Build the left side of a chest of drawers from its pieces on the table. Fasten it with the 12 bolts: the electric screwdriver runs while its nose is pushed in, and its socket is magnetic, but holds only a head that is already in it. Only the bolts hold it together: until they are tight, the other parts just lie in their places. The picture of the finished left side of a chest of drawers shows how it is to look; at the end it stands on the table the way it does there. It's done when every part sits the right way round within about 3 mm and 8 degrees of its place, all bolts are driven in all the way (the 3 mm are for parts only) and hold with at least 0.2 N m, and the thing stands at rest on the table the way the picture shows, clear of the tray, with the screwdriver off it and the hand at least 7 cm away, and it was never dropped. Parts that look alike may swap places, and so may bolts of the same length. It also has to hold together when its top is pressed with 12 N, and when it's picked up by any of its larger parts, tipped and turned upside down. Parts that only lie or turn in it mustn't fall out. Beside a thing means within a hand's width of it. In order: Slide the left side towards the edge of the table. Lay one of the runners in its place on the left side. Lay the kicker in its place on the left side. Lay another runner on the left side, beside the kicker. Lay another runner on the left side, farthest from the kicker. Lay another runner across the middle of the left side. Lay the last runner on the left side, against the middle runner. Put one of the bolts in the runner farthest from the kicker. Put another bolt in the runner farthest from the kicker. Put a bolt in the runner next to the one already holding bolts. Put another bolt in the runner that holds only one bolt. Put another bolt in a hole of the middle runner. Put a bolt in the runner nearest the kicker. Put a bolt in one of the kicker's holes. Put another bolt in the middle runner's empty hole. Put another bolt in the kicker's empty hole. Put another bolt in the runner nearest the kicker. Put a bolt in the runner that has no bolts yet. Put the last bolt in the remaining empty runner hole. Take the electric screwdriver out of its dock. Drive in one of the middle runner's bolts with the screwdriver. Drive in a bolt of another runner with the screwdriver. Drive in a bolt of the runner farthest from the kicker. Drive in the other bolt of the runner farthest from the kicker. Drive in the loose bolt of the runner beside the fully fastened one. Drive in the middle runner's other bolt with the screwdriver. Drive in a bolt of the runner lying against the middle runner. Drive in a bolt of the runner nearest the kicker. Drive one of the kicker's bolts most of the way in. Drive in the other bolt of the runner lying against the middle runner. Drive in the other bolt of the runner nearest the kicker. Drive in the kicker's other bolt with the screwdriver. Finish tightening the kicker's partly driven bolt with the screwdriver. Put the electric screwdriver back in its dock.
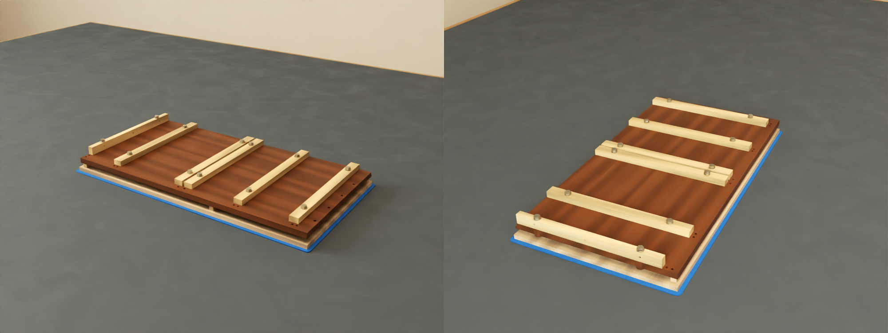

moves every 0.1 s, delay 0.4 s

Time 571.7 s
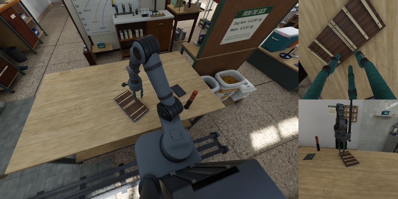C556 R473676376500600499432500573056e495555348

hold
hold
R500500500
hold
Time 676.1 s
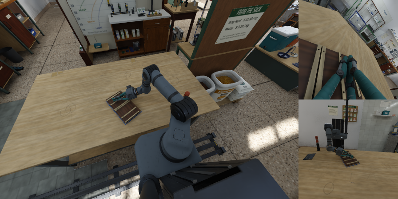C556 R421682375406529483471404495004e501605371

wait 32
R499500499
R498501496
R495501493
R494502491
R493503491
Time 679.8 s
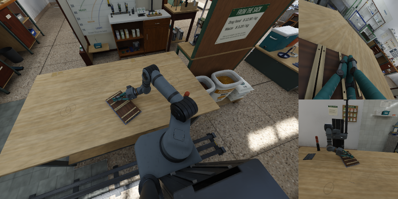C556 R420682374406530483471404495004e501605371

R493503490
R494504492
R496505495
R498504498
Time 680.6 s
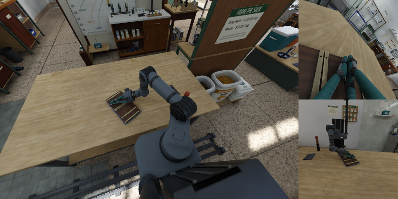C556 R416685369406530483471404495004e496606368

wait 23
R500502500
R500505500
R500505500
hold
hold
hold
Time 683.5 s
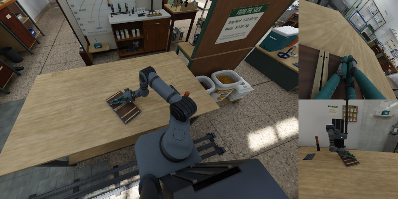C556 R416685369406530483471404495004e496607369

hold
hold
hold
hold
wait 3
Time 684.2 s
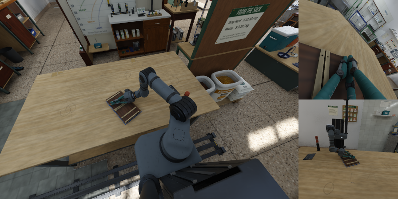C556 R416686369406529483471404495004e496608369

hold
hold
hold
hold
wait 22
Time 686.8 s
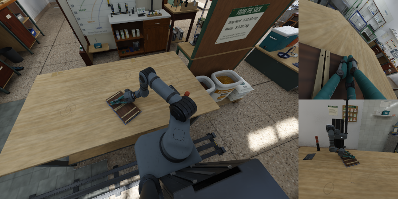C556 R416686369406529483471404495004e496608369

hold
hold
hold
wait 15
R500500500500500500514
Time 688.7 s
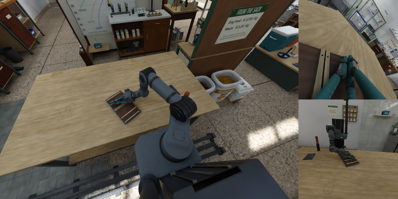C556 R416686369406529483471404495004e496608369

R500499500500500500503
R500499500500500500507
hold
R500499501
hold
R500498500
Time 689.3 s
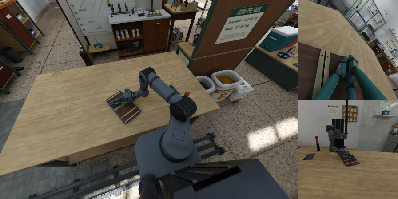C556 R416686369406529483471404495012e496608369

R500498500500500500504
R501497500
R505496500500500500496
R508493500500500500495
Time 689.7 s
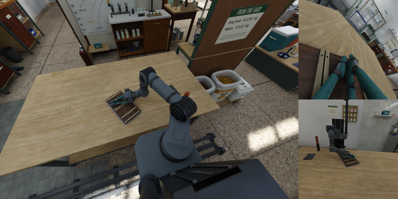C556 R417686369406529483471404495013e496607369

R508488501
R510484502501499500500
R521484505501499498500
R532486508502499496500
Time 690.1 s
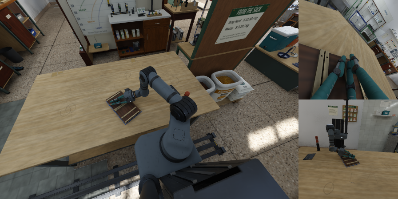C556 R418684369406530484471404495013e498605369

R540490511504499492500
R544494512505498489500
R547496512506497487500
R549498512506497487500
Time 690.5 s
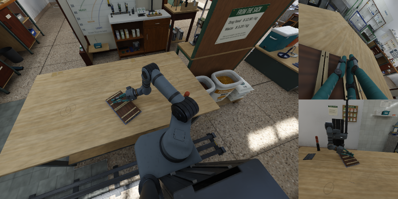C556 R427677371407533484468406493012e505596370

R550500511506497486500
R550501511506497485500
R549501512506496486500
R549501512506496486500
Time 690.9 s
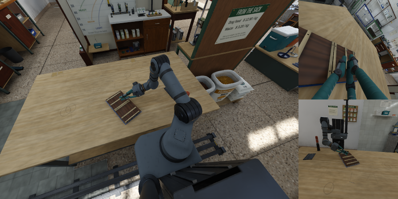C556 R447675376415550485452413484012e518583369

R550502511506496485500
R550503510505496485500
R550503511505495486500
R551504513505495486500
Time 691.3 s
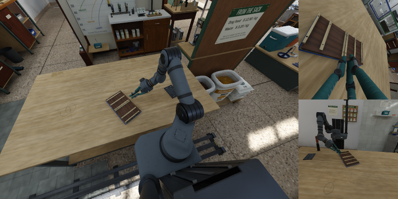C556 R465675380425565486439425476012e530572367

R550504513505495486500
R549503513505495486500
R549504513505495486500
R549505512505495486500
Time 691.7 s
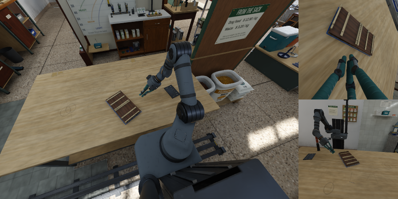C556 R487676384441580488427441466012e538566364

R549505511504495486500
R550504512503495486500
R549504513503495486500
R549504514504494487500
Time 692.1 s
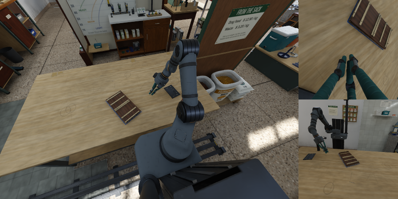C556 R508677390458590491420458457012e543562362

R548504513503494488500
R549504512503495488500
R546504511502496490500
R541504510501497492500
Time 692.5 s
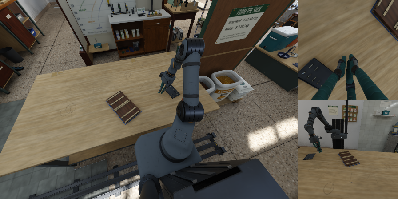C556 R529679394476597493417476449012e548562362

R531506507
R519507505501500498500
R509505502
hold
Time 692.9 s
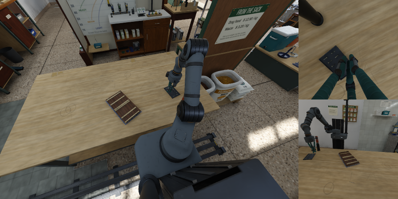C556 R551680400492600495419490443012e553564363

hold
hold
hold
hold
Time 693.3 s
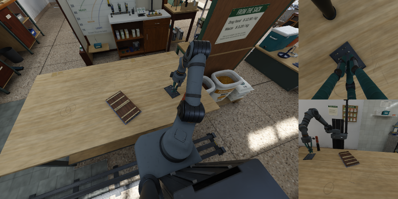C556 R556682401493600496419492442012e556566364

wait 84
R499503498
R499507496
R498512494
R497516493
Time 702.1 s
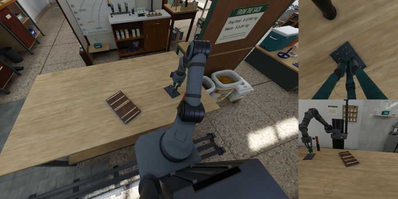C556 R556682401493600496419492442012e556565364

R497516495
R499513498
R500507500
hold
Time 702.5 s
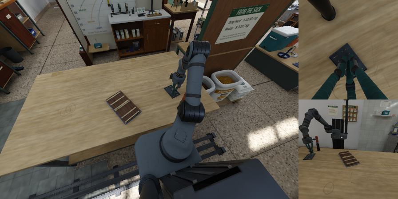C556 R555687398493600496419492443012e556567365

R500500500
hold
hold
hold
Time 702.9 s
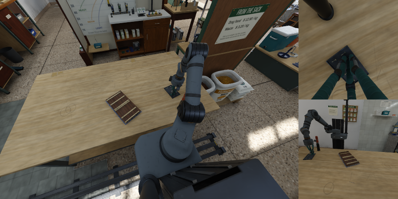C556 R555691398493600496419492442012e556569367

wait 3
R500501499
R501503498
R501504499
R501502500
R501500501
R502500500
hold
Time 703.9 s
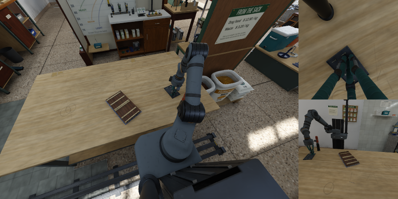C556 R555691397493600496419492442012e556570367

hold
R500501500
R499502500
R499503500
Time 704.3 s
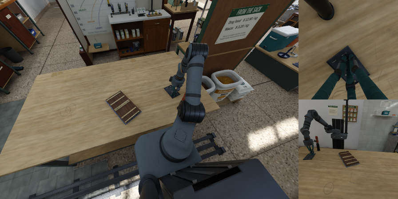C556 R556692397493600496419492442012e557570367

R499503499
R500500500
hold
hold
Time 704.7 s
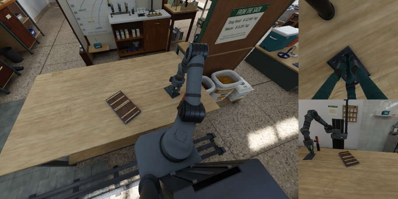C556 R556692397493600496419492443012e556570367

hold
hold
hold
hold
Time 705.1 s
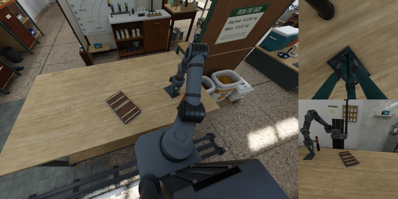C556 R556692397493600496419492442012e556570367

hold
hold
R499500500500500500488
hold
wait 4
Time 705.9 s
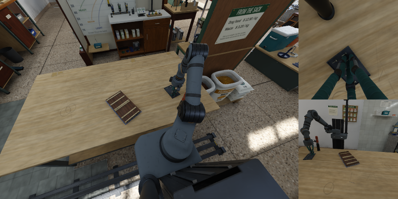C556 R555692397493600496419492442006e556570367

hold
hold
hold
hold
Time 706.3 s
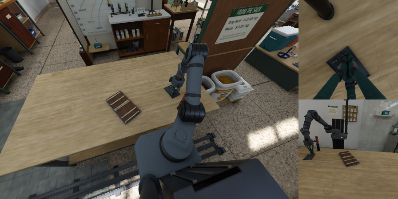C556 R555692397493600496419492442005e556570367

hold
hold
hold
hold
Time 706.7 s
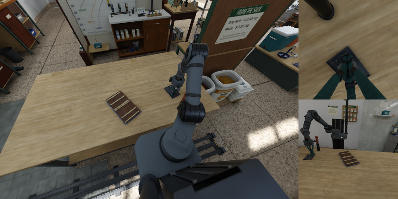C556 R555692397493600496419492442004e556570367

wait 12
R500499499
R498492499
R494484500
R484479500499500501500
R473479499499501503500
R462482498498503507500
R454485498497505511500
R450489498496506514500
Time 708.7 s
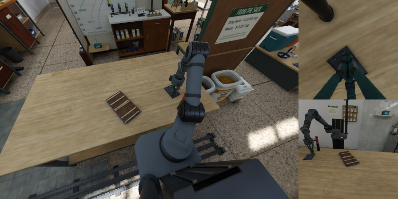C556 R552686397493600496419492443004e554566365

R449493498496506516500
R449495497496506516500
R449495497496507516500
R449495498495507517500
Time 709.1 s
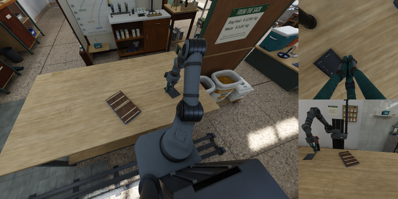C556 R534680396479598493417479448004e548563363

R449495498495506518500
R449496499495506518500
R449496499494506517500
R449497499493505517500
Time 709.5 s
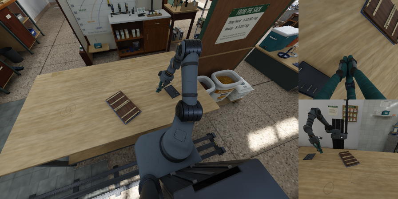C556 R512678395457590490420457458004e545565366

R450497499493505518500
R450497499493506518500
R449497500493505518500
R450499500493504518500
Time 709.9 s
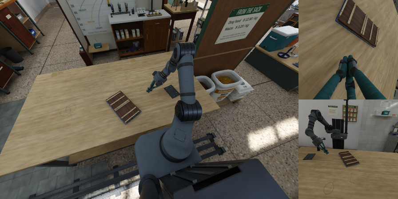C556 R487676394434573485432433471004e540572371

R451501500493504518500
R451503499493504517500
R452505498493504516500
R455509498494503513500
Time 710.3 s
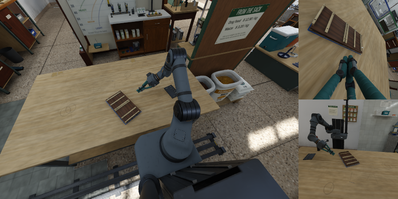C556 R468675394418555483448417482004e533583377

R461513499496502509500
R473516500498502505500
R486516501
R496511501
